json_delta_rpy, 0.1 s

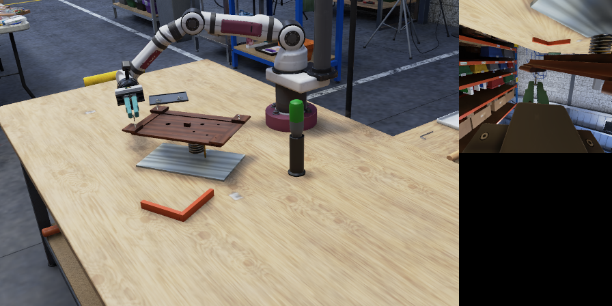R 523 -47 155, 32 94 -12, -95 32 5, 6. Camera 957 1205 667, -45 -77 -45, -84 53 -6

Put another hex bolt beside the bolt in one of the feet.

{"arm": {"position": {"x": 0.8, "y": 0.5, "z": -2.0}, "grip": 0.00}}
